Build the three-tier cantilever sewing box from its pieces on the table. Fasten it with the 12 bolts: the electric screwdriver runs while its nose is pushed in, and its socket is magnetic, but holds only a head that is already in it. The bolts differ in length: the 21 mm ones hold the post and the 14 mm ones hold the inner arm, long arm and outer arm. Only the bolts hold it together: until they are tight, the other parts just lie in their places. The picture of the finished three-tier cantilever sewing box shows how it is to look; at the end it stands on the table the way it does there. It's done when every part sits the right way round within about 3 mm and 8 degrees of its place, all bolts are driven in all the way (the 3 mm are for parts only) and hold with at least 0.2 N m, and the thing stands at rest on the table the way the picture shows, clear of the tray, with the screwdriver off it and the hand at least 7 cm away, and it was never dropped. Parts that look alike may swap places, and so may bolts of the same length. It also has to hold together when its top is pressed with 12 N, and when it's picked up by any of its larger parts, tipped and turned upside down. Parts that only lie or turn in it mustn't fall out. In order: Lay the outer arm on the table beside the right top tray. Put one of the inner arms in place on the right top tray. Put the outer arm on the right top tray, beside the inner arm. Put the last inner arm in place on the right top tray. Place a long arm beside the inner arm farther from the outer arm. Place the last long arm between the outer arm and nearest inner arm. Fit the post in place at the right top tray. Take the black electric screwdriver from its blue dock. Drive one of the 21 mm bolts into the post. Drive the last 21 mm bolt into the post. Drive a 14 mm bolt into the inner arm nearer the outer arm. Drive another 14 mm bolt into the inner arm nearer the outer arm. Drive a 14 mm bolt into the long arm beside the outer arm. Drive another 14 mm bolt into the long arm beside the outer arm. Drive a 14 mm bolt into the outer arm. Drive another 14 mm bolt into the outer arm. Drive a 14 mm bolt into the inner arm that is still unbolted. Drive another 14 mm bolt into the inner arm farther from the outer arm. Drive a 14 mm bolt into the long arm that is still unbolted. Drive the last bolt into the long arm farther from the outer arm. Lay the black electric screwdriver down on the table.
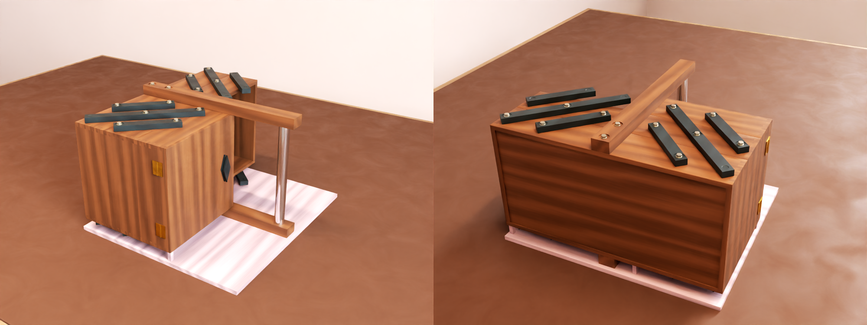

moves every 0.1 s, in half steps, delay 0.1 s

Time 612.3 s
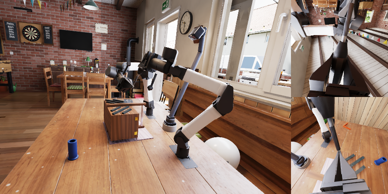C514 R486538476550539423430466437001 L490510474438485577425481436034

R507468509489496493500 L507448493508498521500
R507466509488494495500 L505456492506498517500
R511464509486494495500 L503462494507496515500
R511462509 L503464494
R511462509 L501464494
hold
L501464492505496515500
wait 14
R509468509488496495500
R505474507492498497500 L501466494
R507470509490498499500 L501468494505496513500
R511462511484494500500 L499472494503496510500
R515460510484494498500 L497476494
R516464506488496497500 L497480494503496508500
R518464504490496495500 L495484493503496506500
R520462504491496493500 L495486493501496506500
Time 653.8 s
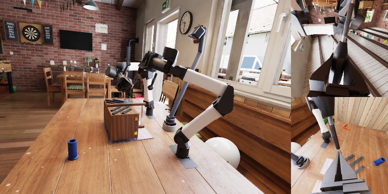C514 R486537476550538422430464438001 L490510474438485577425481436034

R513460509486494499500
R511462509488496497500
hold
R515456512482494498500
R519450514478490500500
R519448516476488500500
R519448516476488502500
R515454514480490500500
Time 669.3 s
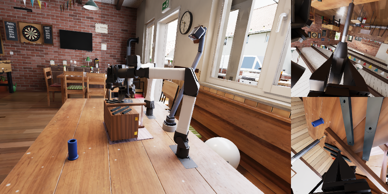C514 R463565480497570429523570567000 L443537478411517542458503409034

hold
hold
hold
hold
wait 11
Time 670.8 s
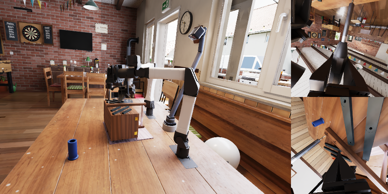C514 R463565480497570429523570567000 L443537478411517542458503409034

hold
hold
hold
hold
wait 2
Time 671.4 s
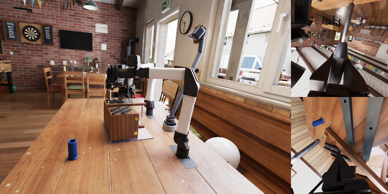C514 R463565480497570429523570567000 L443537478411517542458503409034

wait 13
R502492500
R504500496500498502500
R505510492502498498500
R505516490504498496500
R503518490
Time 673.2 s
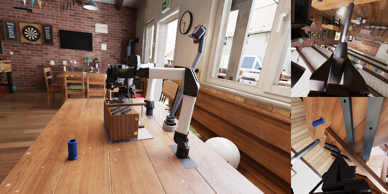C514 R464565480497570429523570568000 L443537478411517542458503409034

R501520490506498497500
R501522492506498497500
R502524496509498495500
R506534501513500493500
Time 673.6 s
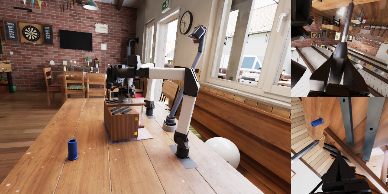C514 R464567480498571429524569568000 L443537478411517542458503409034

R513552511517500488500
R518568520524502484500
R521578526528502481500
R523584530532504479500
R523586530
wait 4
R523584530
hold
hold
hold
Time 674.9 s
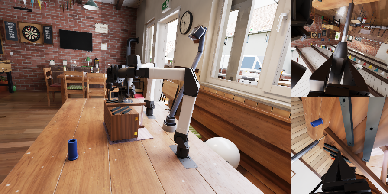C514 R464567480498571430524569569000 L443537478411517542458503409034

hold
hold
hold
hold
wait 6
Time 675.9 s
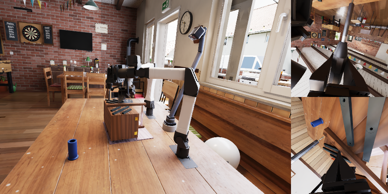C514 R464567480498571430524569569000 L443537478411517542458503409034

hold
hold
hold
hold
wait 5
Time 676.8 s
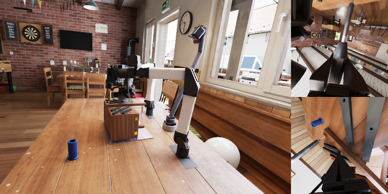C514 R464567480498571430524569569000 L443537478411517542458503409034

L504396500
L496406504517498530500
L487414507517500528500
L485418509
L485420509516500526500
L485422509
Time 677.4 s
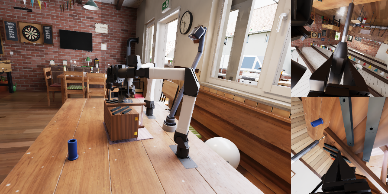C514 R464567480498571430524569569000 L443537478411517542458504409034

L483424508
L483424508
L483426508514500525500
L483436508512500523500
L483446506510500519500
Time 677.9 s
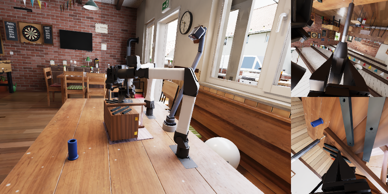C514 R464567480498571430524569569000 L442538478411517542458504409034

L483450506508500519500
L485452505506500519500
L487450507508500519500
L489448507510500517500
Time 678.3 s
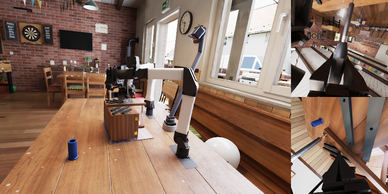C514 R464567480498571430524569569000 L442539478411518542458504409034

L487448507512500517500
L487448507
L487448507508500519500
L487448507506500521500
hold
hold
L485448507508500519500
L485448507512500519500
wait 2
L485448507510500519500
L485448507506500521500
L483448506
hold
L483448506510500521500
L483448506512500519500
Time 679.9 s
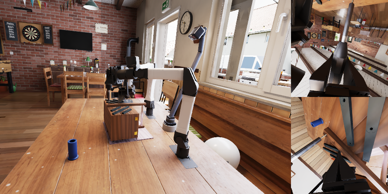C514 R464567480498571430524569569000 L442539478411518542458504409034

L483448508
hold
L483448508510500521500
L483444506508500523500
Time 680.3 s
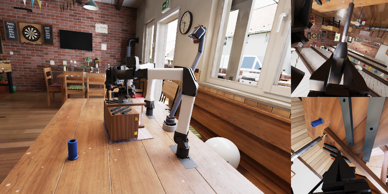C514 R464567480498571430524569569000 L441540478411519542458504409034

L485440505508500523500
hold
L485440505
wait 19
L490438503508500521500
L490440503
L489444505506500519500
L489450505504500517500
L487460505505500515500
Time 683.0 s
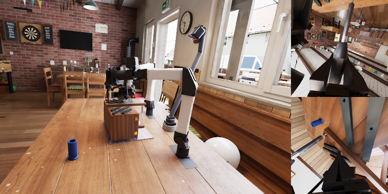C514 R464567480498571430524569569000 L441541479411520542458504409034

L488470503503500510500
L488480501501500508500
L488478503
L486468503503500512500
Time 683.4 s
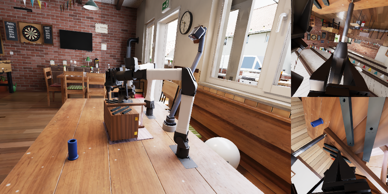C514 R464567480498571430524569569000 L441543479412522541458504409034

L485462505505500515500
L487460505509500515500
L487460507509500513500
hold
hold
L485460505507500515500
L483460504504500517500
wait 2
L485462507509500515500
L487476505507500509500
L494502503502500500500
L498534502497500490500
L502566500492498479500
L508598497489498469500
L515628491484498460500
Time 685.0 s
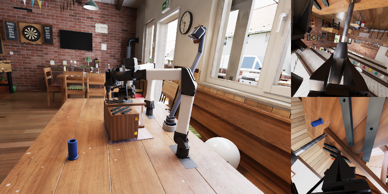C514 R464567480498571430524569569000 L441543479412522541458503409034

L519644488482498454500
L521646486481498454500
hold
hold
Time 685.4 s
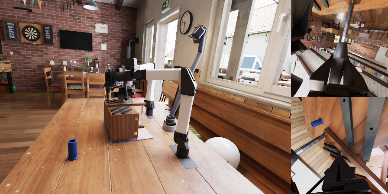C514 R464567480498571430524569569000 L440544479412523541458503409034

hold
hold
hold
hold
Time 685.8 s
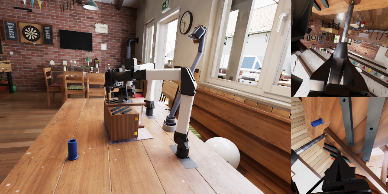C514 R464567480498571430524569569000 L440544479412523541459503409034

hold
L521642488
hold
hold
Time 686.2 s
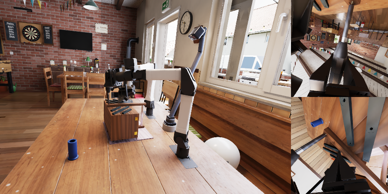C514 R464567480498571430524569569000 L440544479412524541459503409034

hold
hold
hold
hold
